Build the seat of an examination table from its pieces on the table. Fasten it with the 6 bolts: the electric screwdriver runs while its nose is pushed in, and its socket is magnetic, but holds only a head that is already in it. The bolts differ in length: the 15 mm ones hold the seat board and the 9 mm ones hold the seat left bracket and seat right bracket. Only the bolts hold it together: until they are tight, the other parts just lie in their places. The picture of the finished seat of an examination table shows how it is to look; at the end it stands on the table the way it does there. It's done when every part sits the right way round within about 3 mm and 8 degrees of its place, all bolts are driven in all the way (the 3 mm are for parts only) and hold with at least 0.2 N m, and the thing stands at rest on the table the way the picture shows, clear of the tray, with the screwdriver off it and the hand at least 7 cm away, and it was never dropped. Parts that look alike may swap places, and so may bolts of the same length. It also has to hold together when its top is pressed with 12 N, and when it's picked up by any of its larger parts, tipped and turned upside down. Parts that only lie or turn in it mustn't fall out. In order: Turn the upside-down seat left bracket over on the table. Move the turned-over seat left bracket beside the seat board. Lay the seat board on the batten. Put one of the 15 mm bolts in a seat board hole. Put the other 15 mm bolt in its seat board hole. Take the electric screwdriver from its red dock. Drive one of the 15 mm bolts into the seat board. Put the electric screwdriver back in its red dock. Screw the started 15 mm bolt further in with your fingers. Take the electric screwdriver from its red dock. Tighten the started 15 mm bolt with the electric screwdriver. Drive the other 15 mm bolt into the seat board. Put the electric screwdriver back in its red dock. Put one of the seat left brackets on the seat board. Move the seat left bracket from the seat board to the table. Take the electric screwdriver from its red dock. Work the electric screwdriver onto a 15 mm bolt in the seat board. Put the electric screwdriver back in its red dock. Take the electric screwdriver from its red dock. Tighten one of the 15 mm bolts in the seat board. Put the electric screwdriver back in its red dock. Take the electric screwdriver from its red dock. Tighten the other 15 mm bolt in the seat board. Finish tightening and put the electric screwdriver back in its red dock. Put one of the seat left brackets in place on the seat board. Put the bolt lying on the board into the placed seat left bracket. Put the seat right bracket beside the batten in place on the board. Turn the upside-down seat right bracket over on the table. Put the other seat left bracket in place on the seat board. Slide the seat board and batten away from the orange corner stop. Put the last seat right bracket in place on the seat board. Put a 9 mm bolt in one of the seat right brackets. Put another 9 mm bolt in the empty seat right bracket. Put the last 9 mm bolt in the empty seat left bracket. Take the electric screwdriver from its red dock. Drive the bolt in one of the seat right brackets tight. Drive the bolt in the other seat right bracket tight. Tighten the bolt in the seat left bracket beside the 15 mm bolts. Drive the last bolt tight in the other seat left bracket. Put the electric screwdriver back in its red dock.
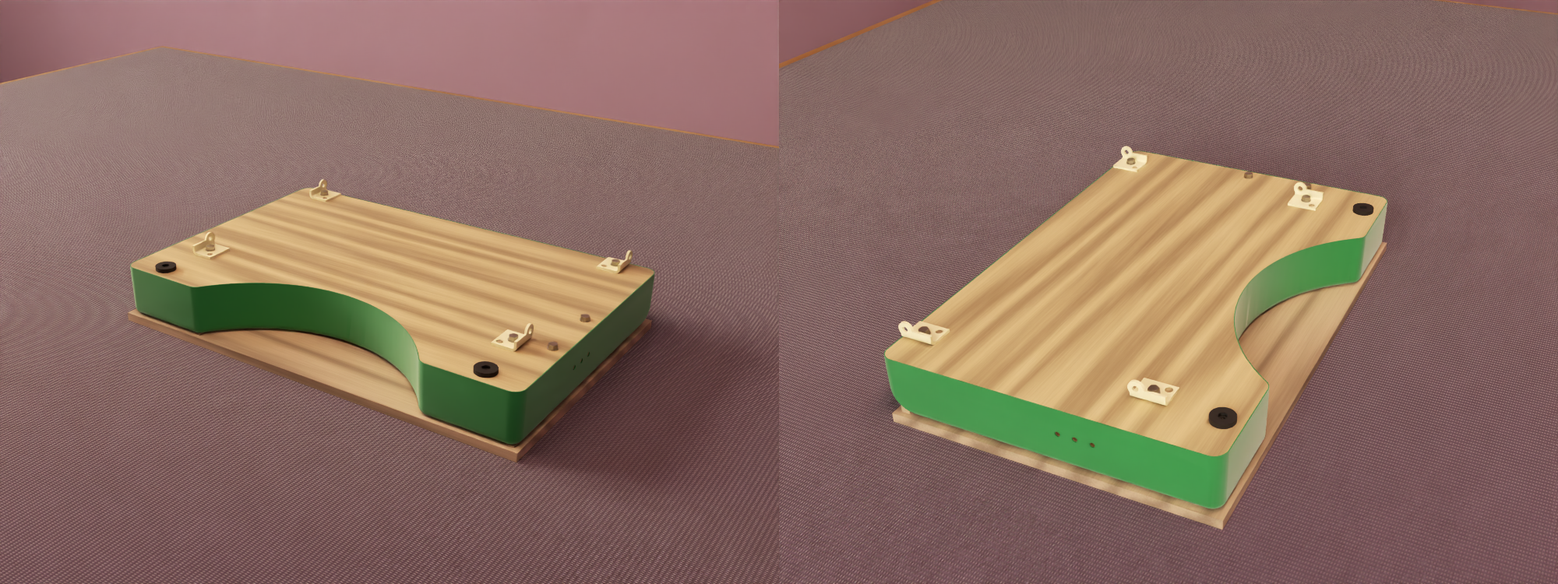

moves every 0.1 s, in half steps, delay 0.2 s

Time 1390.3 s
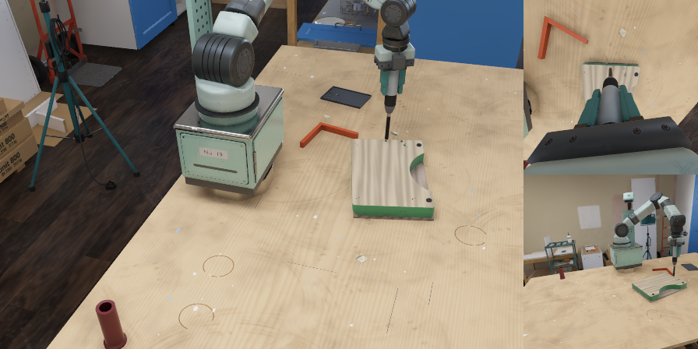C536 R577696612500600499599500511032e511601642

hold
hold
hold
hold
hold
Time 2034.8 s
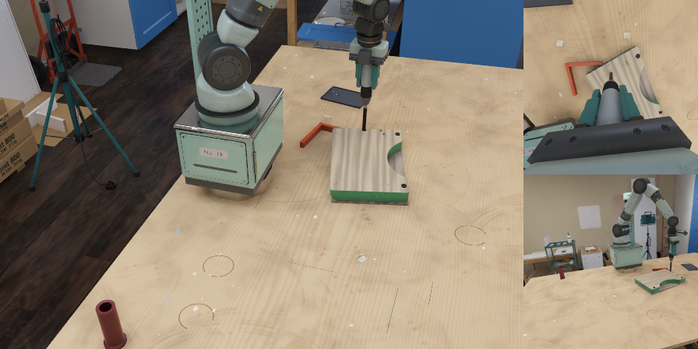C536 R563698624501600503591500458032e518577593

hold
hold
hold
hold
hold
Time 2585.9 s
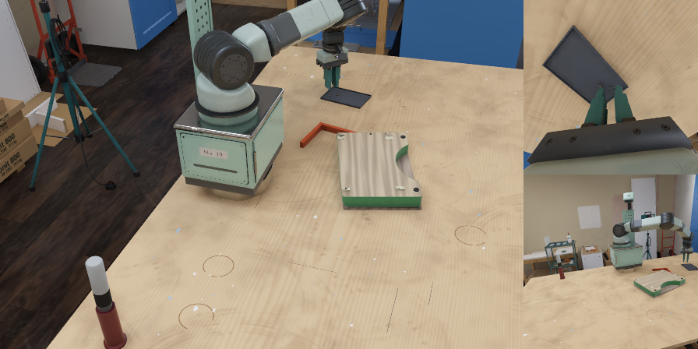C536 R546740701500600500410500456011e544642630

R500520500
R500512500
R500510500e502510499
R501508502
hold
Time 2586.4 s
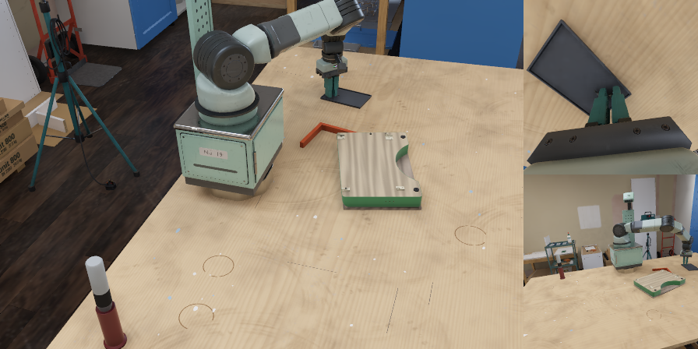C536 R545746701500600500410500456011e543645631

R500502500
R500504500
R500504500500500500489
hold
hold
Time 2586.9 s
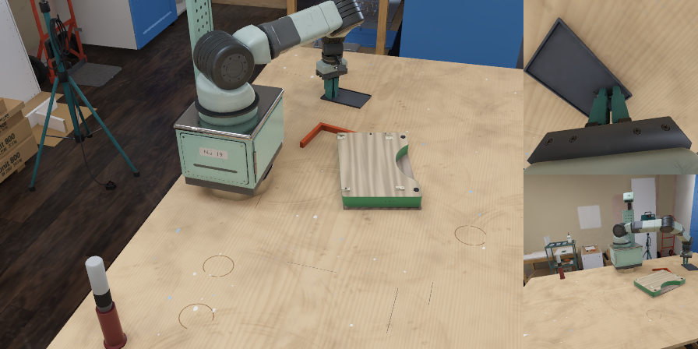C536 R546747701500600500410500456010e543646631

hold
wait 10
R502498499
R506490498
R514486493
R523492488
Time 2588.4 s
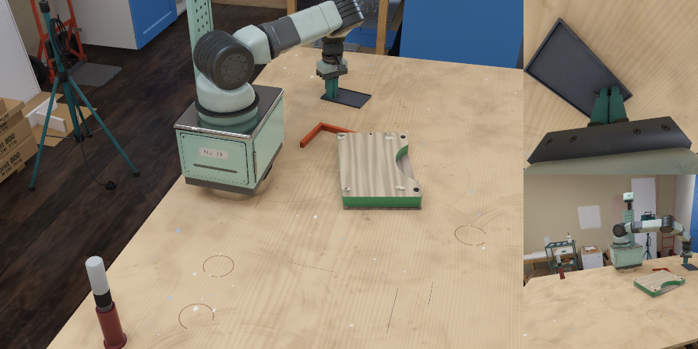C536 R546746701500600500410500456006e544646631

R527498486
R529500486
R524502489
R516508492
R505510496
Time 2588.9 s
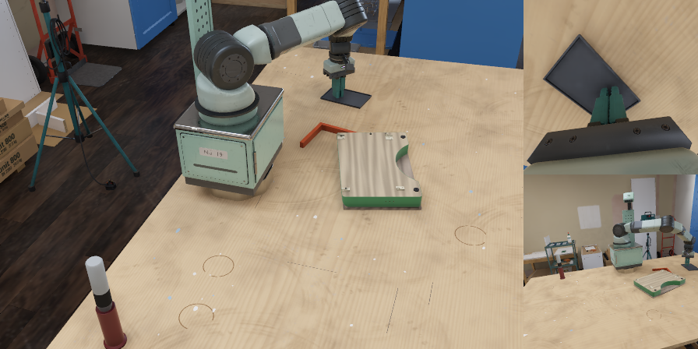C536 R553745698500600500410500456006e546645628

R501508497
R500504500
R500504500
R500502500500500500515
R498500501500500500505
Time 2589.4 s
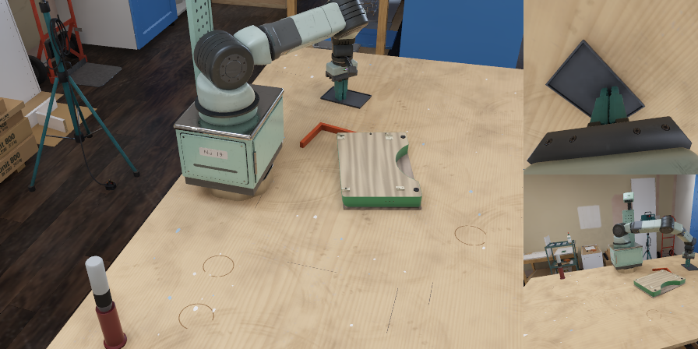C536 R553747698500600500410500456006e546647627

hold
hold
R502500499
R503500497502500499500
R504498494504500501500
R504498492505500502500
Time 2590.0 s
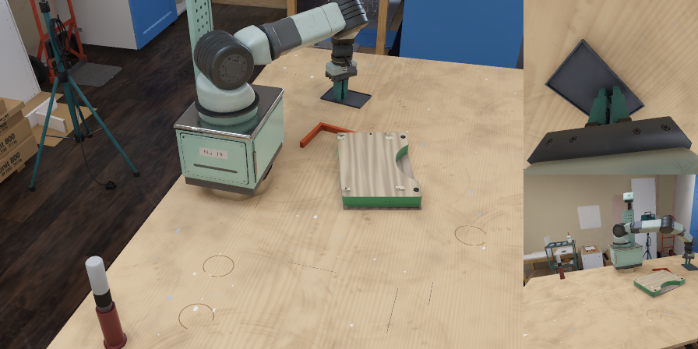C536 R553747697500600500410500456011e546646627

R502500495
R502502495503500501500e510506486
R502504495503500501500
hold
R501504497
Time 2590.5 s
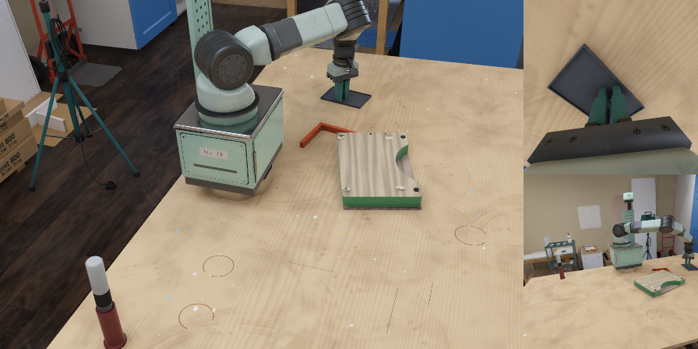C536 R554747696499600504410500456011e548647624

hold
R501504497500500500489
hold
hold
hold
hold
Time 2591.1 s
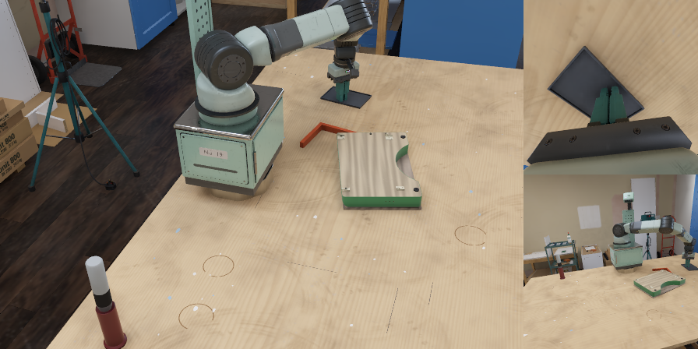C536 R554747696498600504410500456006e548647623

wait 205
R500504500
hold
hold
hold
hold
hold
hold
hold
hold
hold
hold
hold
hold
hold
hold
hold
hold
hold
hold
hold
hold
hold
hold
hold
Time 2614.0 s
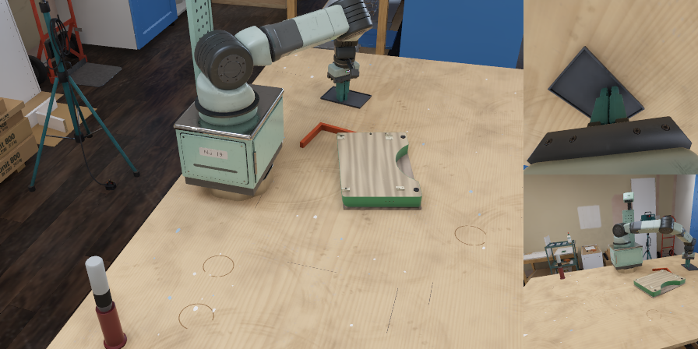C536 R554747696498600504410500456006e548647623

hold
R500502500
R501486497
R505464490497502499500
R512448462491504493500
R520446429485508488500
R530452405482510485500
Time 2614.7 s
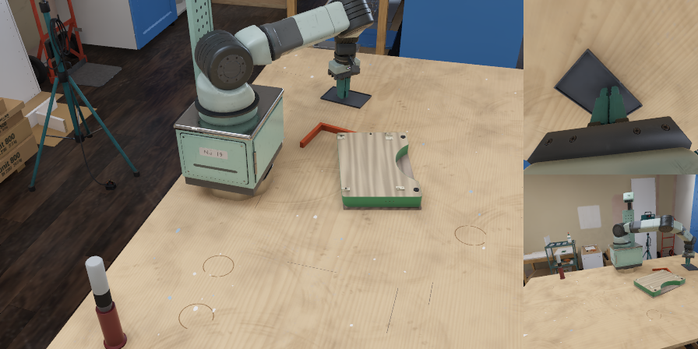C536 R555741693500600502409501458006e549641621

R532458393478512485500e504436456
R534466386475512483500
R532470387476512485500
R532472385474512486500
R533472382472512487500
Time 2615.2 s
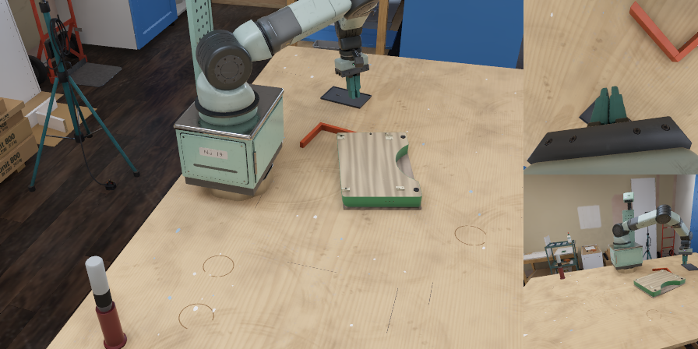C536 R563730666513598483406507466006e549624611

R531476383472512487500e498468469
R530480386473514488500
R529482384471514491500
R529482384470514494500
R527484383470514494500
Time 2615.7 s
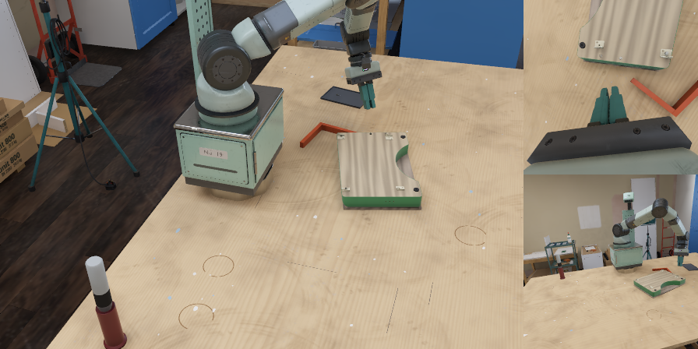C536 R571725636520589459404510475006e548615603

R525486385470514494500
R524486388471514495500e507502476
R525486385470514498500
R527490384470514500500
R530494386470514500500
